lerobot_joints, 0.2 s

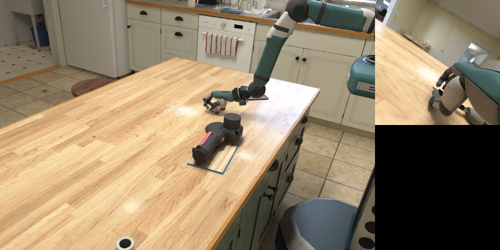R joints -15 74 95 -53 13, 673 192 11, 41 25 -88, 90 7 44, 4, tips 18 33 106, 19 61 107, 6 43 73. Torso joints 698. Base. Camera 78 1395 653, 45 -76 -47, -85 -52 4
{"j1.pos": -15.4, "j2.pos": 73.7, "j3.pos": 94.6, "j4.pos": -52.6, "j5.pos": 12.5, "grip.pos": 4, "thumb_x.pos": 18.1, "thumb_y.pos": 33.2, "thumb_z.pos": 106.1, "index_x.pos": 18.6, "index_y.pos": 60.7, "index_z.pos": 107.4, "middle_x.pos": 6.5, "middle_y.pos": 43.5, "middle_z.pos": 72.7, "t1.pos": 697.8, "forward.pos": 0.0, "left.pos": 0.0, "turn_left.pos": 0.0}

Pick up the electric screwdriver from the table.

{"j1.pos": -15.4, "j2.pos": 73.0, "j3.pos": 95.3, "j4.pos": -52.6, "j5.pos": 12.5, "grip.pos": 4, "thumb_x.pos": 18.2, "thumb_y.pos": 32.7, "thumb_z.pos": 106.6, "index_x.pos": 17.7, "index_y.pos": 60.6, "index_z.pos": 107.4, "middle_x.pos": 6.5, "middle_y.pos": 43.8, "middle_z.pos": 73.1, "t1.pos": 697.8, "forward.pos": 0.0, "left.pos": 0.0, "turn_left.pos": 0.0}
